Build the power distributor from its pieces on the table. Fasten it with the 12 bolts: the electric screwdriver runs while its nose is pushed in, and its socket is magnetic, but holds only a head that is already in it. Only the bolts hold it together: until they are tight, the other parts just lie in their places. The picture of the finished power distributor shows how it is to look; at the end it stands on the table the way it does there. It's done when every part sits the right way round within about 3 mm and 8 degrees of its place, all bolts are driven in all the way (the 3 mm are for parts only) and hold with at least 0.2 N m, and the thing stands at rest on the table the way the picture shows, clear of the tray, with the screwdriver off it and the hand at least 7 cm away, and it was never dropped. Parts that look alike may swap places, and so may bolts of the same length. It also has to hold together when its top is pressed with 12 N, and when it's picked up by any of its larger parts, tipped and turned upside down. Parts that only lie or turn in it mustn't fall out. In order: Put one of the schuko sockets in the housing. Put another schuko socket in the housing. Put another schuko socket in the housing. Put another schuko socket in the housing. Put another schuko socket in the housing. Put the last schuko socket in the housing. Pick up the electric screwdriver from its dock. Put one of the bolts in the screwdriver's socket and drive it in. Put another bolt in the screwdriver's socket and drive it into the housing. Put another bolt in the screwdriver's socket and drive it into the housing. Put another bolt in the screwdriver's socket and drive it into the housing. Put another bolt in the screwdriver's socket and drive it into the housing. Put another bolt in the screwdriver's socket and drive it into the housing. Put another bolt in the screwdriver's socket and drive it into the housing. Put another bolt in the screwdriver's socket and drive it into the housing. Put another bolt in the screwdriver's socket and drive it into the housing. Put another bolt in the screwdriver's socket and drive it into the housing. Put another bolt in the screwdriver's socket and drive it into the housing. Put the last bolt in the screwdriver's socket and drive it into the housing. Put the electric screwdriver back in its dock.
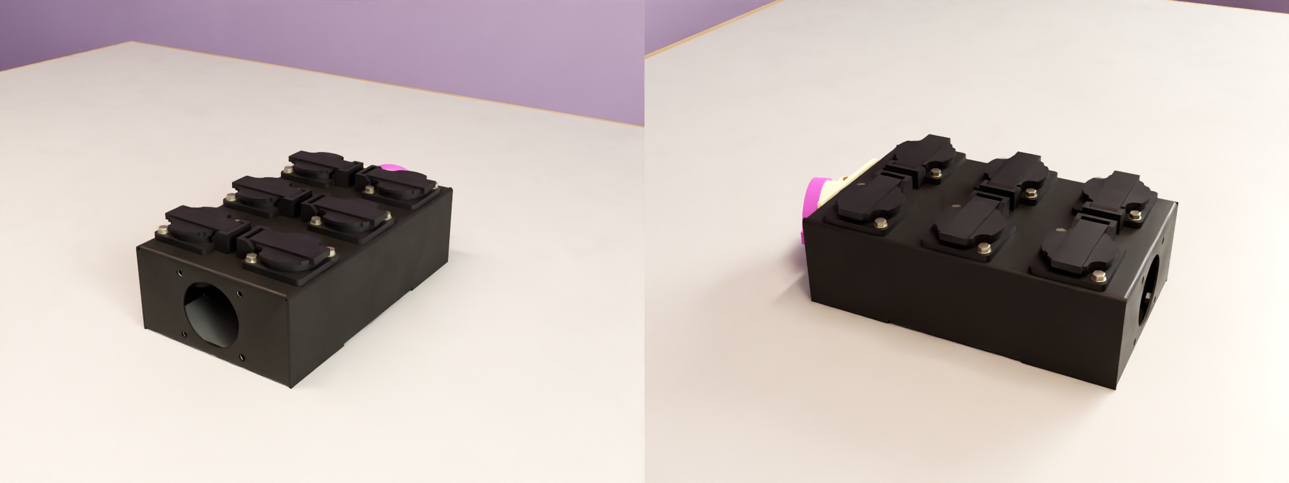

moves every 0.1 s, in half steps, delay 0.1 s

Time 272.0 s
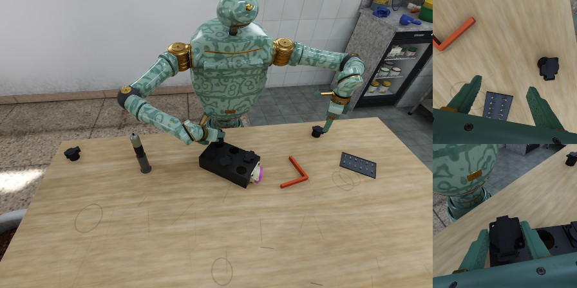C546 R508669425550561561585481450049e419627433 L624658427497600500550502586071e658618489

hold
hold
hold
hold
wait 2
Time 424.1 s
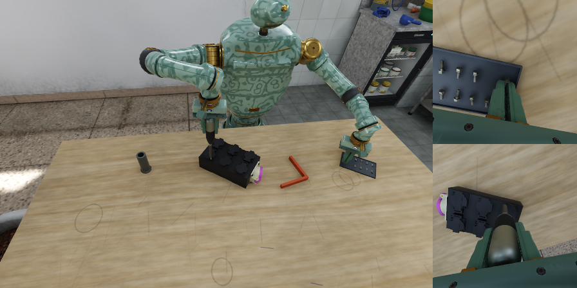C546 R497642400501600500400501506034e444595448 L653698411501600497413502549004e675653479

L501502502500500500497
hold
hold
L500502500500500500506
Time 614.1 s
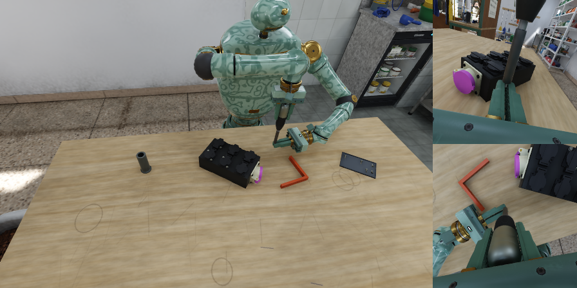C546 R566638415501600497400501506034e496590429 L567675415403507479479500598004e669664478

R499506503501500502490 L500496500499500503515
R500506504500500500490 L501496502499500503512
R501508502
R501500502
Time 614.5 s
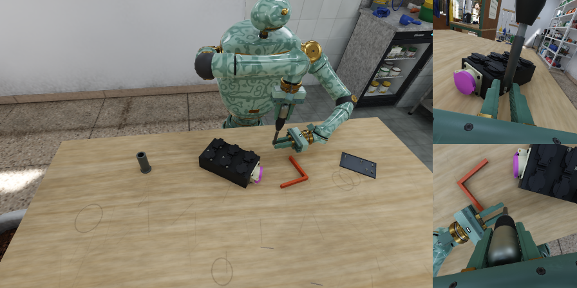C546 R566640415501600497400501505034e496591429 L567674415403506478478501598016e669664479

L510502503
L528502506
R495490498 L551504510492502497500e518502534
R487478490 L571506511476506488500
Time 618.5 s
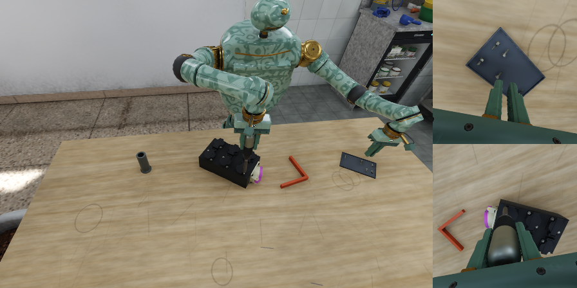C546 R530642380501600497400501506034e477593430 L675683407490599498401490511009e677650475

L540504497495556483500
L533516498497548486500
L523530499498534490500
L513538499498520494500
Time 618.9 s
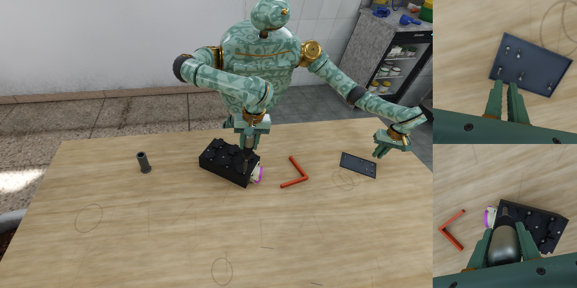C546 R530642380501600497400501506034e477593430 L682686406498600498410500543009e674653474

L506540500499508496500
L503536501
L501526502
hold
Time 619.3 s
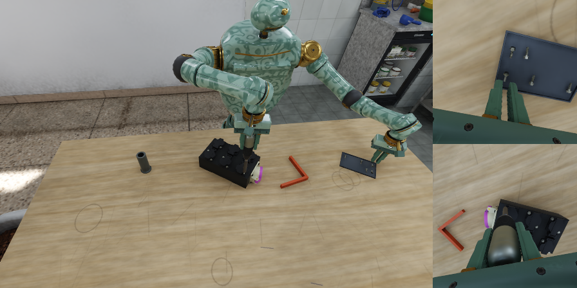C546 R530642380501600497400501506034e477593430 L683694406500600497413502548009e672658475

hold
hold
L498498501
L498498501500502500500
hold
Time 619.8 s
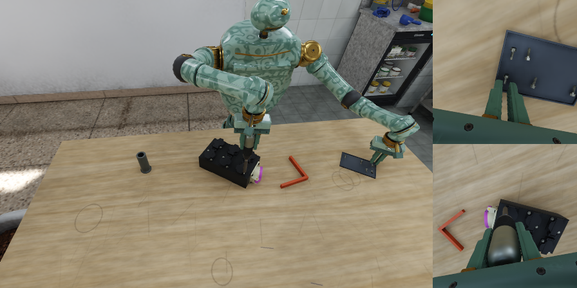C546 R530642380501600497400501506034e477593430 L683695406500600497412502548009e671658475

hold
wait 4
L501500502
L501502502
L498504501
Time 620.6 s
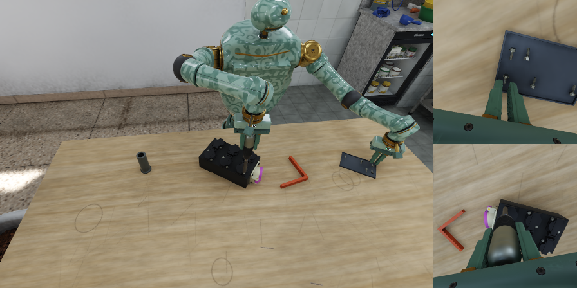C546 R530642380501600497400501506034e477593430 L683695406500600497413502549009e671658475

L498506501
L501506502
L501506502
L500506500
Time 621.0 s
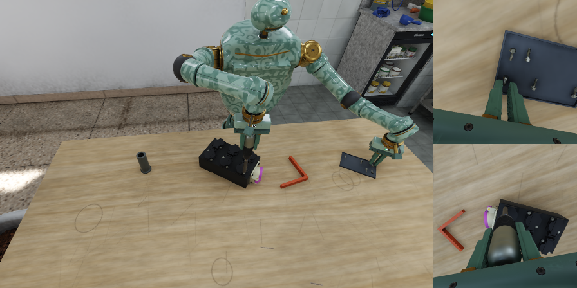C546 R530642380501600497400501506034e477593430 L683697406500600497413502549009e671659475

L500506500
L501504502
hold
hold
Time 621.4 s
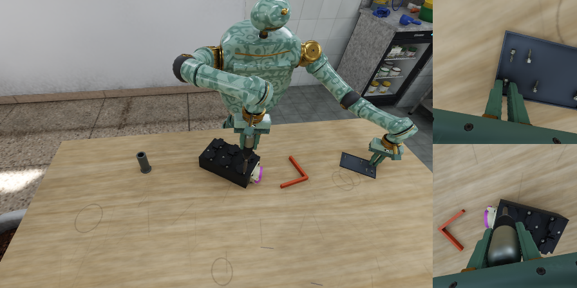C546 R530642380501600497400501506034e477593430 L683697406501600497413502549009e671659475

hold
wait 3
Le523478510
L501504502500500500497
L501502502
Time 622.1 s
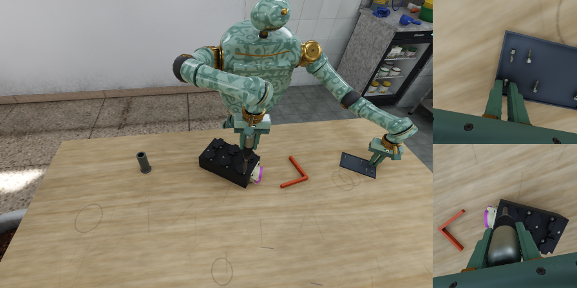C546 R530642380501600497400501506034e477593430 L683697406501600497413502549009e674656476

L499500503
L499498503
hold
L497500503
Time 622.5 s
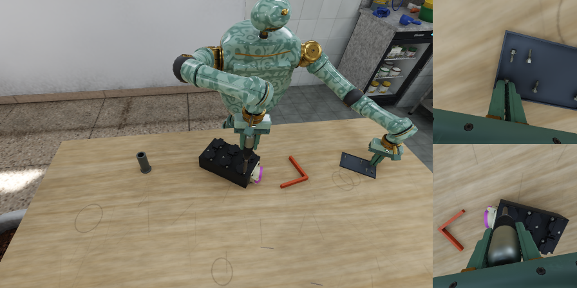C546 R530642380501600497400501506034e477593430 L683698406501600497413502549004e674656476

hold
L499500503
L499502503
hold
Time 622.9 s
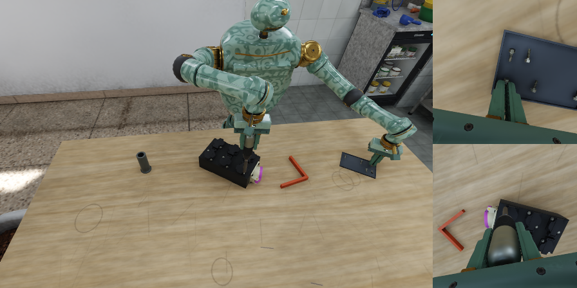C546 R530642380501600497400501506034e477593430 L683698406501600497413502549004e674656476

L499506503
hold
L501506502
L500502500
hold
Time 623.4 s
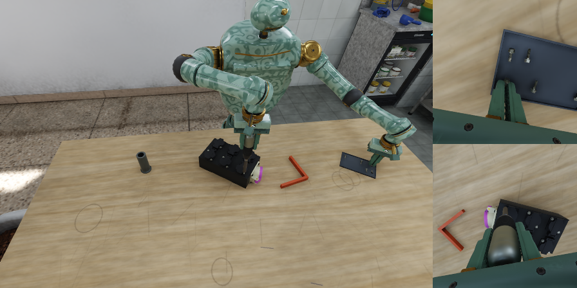C546 R530642380501600497400501506034e477593430 L683698406501600497413502549004e674656476

hold
hold
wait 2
Le517478506
hold
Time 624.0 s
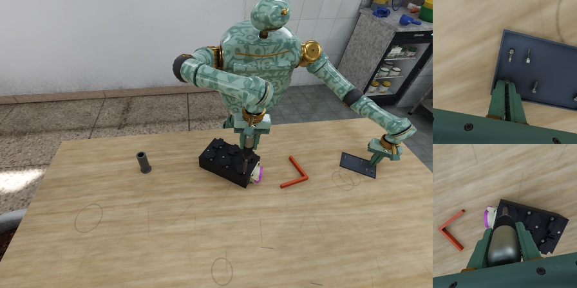C546 R530642380501600497400501506034e477593430 L683698406501600497413502549004e675655477

L501502502500500500497
hold
hold
L501502502500500500506
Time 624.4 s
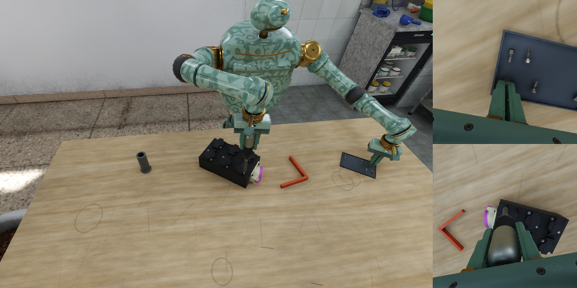C546 R530642380501600497400501506034e477593430 L683698406501600497413502549003e676654477

hold
hold
hold
hold
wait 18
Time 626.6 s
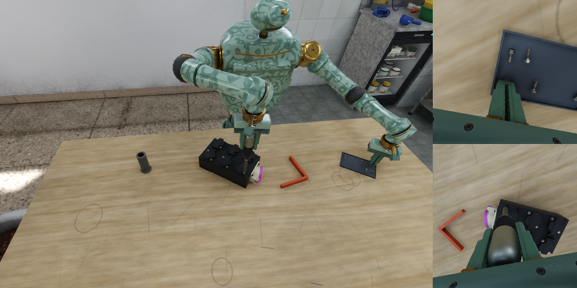C546 R530642380501600497400501506034e477593430 L683698406501600497413502549003e676654477

hold
hold
hold
hold
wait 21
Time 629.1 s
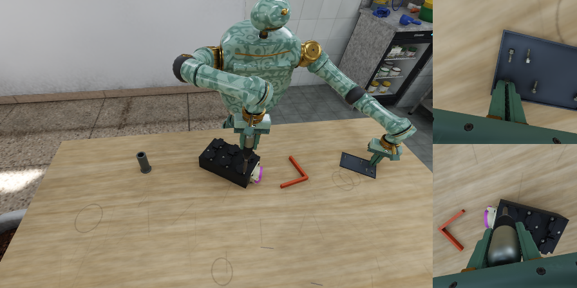C546 R530642380501600497400501506034e477593430 L683698406501600497413502549003e676654477

hold
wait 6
R500500500
R502502499
R502506499
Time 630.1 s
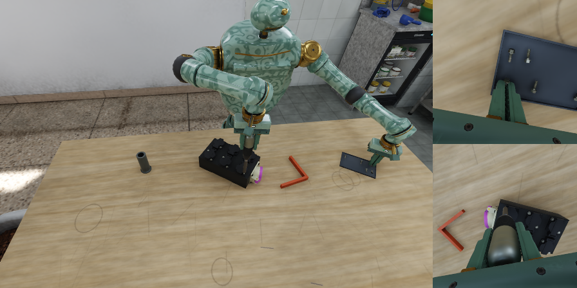C546 R530643379501600497400501506034e477594430 L683698406501600497413502549003e676654477

R500510500
R498512501
R498514501
R500510500
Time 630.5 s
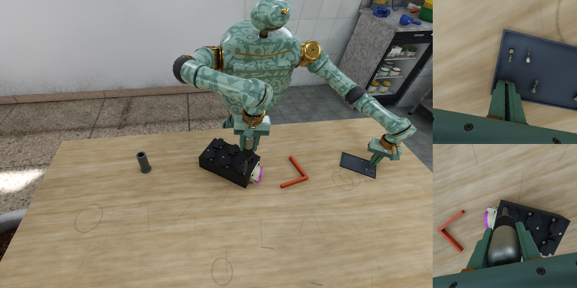C546 R530645379501600497400501506034e477595430 L683698406501600497413502549003e676654477

hold
R501500502
R501504502
R501506502
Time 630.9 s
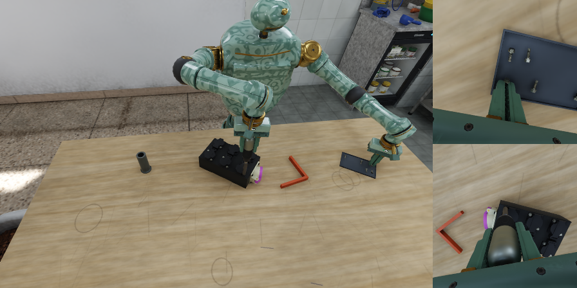C546 R530645379501600497400501506034e477595430 L683698406501600497413502549003e676654477

R501508502
hold
R500506500
R500508500
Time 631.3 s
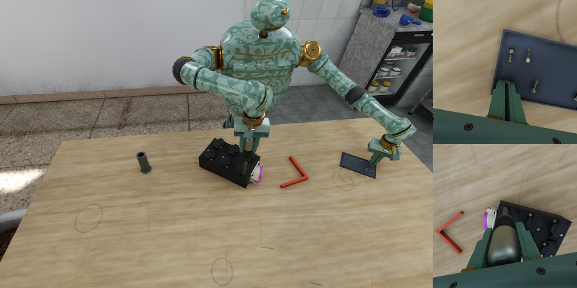C546 R530646379501600497400501506034e477595430 L683698406501600497413502549003e676654477

hold
R501508502
R500508500
R500508500
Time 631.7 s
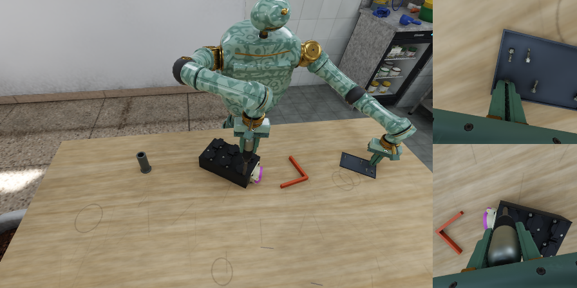C546 R530646379501600497400501506034e477596430 L683698406501600497413502549003e676654477

R500510500
hold
hold
hold
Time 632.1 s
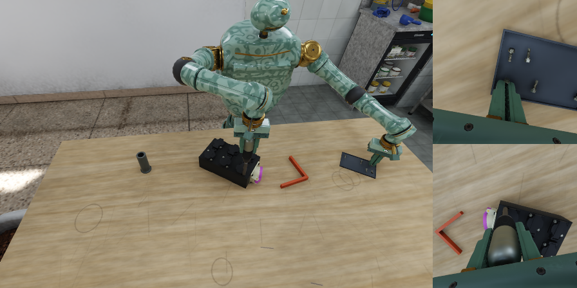C546 R530647379501600497400501506034e477596430 L683698406501600497413502549003e676654477

hold
R501510502
hold
hold
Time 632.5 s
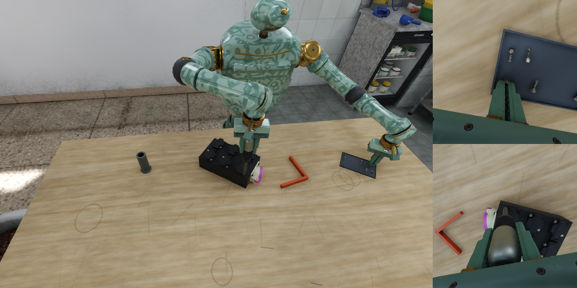C546 R530647379501600497400501506034e477596430 L683698406501600497413502549003e676654477

hold
R500510500
hold
hold
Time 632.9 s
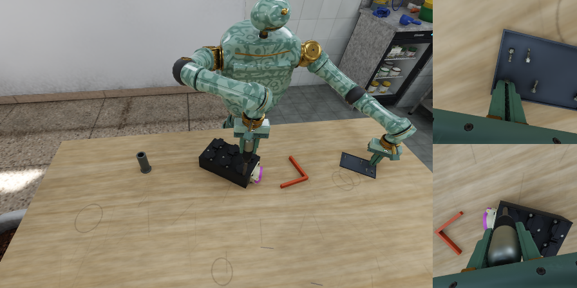C546 R530647379501600497400501506034e477596430 L683698406501600497413502549003e676654477

hold
R500510500
hold
hold
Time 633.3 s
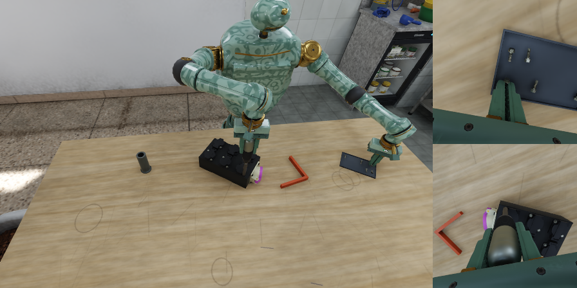C546 R530647379501600497400501506034e477596430 L683698406501600497413502549003e676654477

R501510502
hold
R500510500
hold
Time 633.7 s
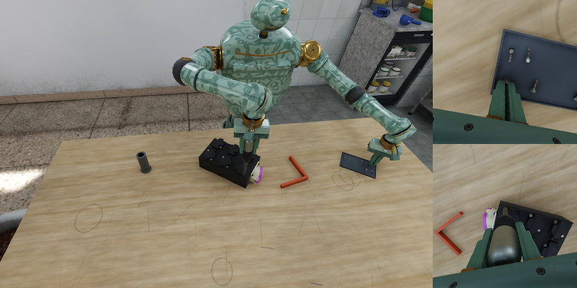C546 R530648379501600497400501506034e477596430 L683698406501600497413502549003e676654477

hold
hold
R501510502
hold
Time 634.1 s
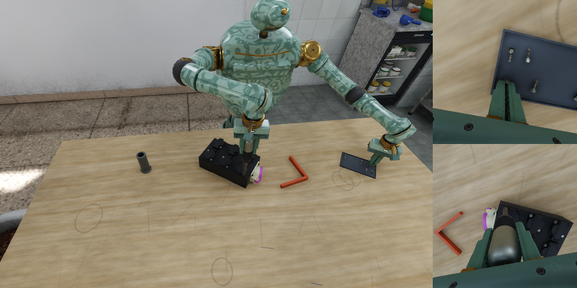C546 R530648379501600497400501505034e477596430 L683698406501600497413502549003e676654477

hold
R500510500
hold
hold
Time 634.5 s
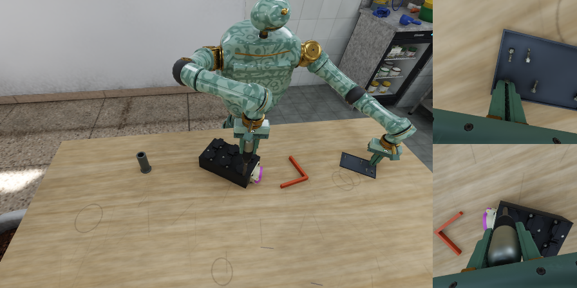C546 R530648379501600497400501506034e477596430 L683698406501600497413502549003e676654477

hold
hold
hold
Re501496502
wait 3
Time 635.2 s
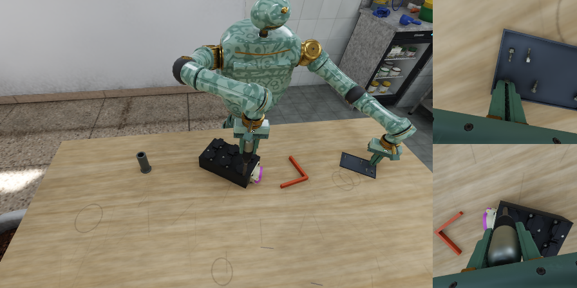C546 R530648379501600497400501506034e477595430 L683698406501600497413502549003e675653477

hold
L500500500
R501504502 L500484500
R500494500 L498464501501498502500
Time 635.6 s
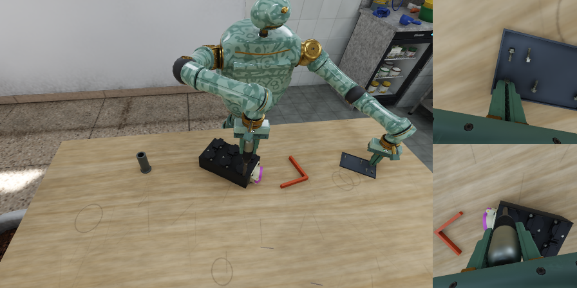C546 R530648379501600497400501506034e477595430 L683698406501600497413502549003e676652477

R498480501 L488446503500482506500
R499466503 L474444504502460510500
R502436506 L459460505504442516500
R508420510 L449480507506428521500
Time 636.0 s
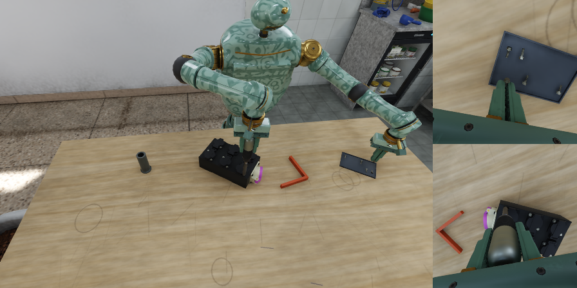C546 R530643379501600497400501506034e478591431 L679688406496600497405497531003e678647477

R528440528 L445492507507422523500
R551472549 L445494507507422523500
R563494561 L445494507509422522500
R564498563 L443494508513424523500
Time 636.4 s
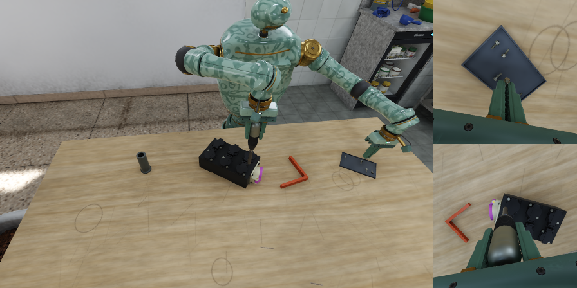C546 R538633386501600497400501506034e481586432 L667686407482598496405482475003e681646480

R562500564500500500500 L443494508518424525500
R564502563 L445494509523426525500
R564500563 L447492508524426527500
R564498563 L446492506524426527500
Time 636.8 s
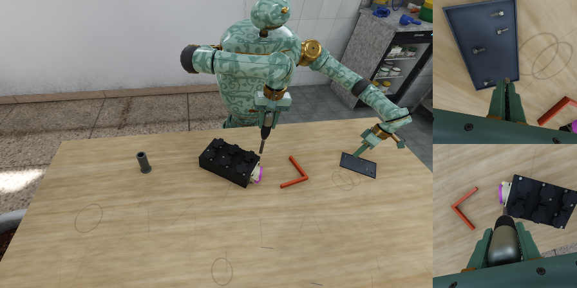C546 R551634400500600497400501506034e487585431 L656685408468595496437475427003e683645483

R563500561 L445492507527428526500
R559500556 L445492507532430526500
R545500544 L445494507536432527500
R530498533 L447494508539434528500
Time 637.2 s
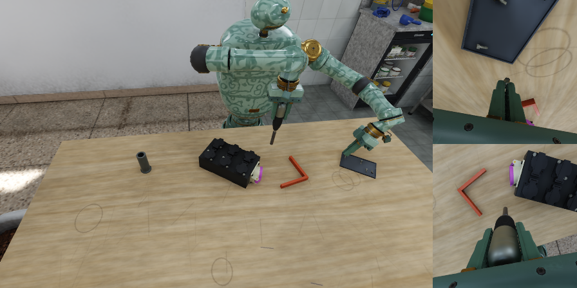C546 R564634412500600497400501506034e496585431 L644683409453588494488487402003e684645485

R514498518 L445492509540436530500
L445490509540436530500
L445490509543438528500
L447492508546440529500
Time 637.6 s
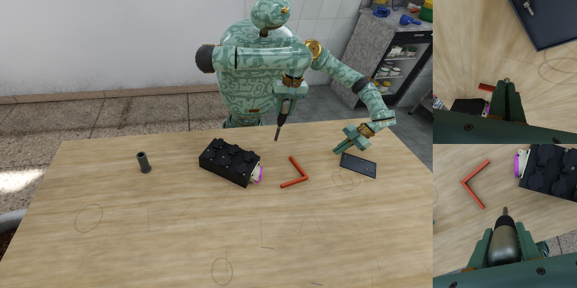C546 R567634415501600497400501506034e497585431 L633682410439579493535518408003e685645487

L446492506549444530500
L447490508553446531500
L447490508555448530500
L446490506556450532500
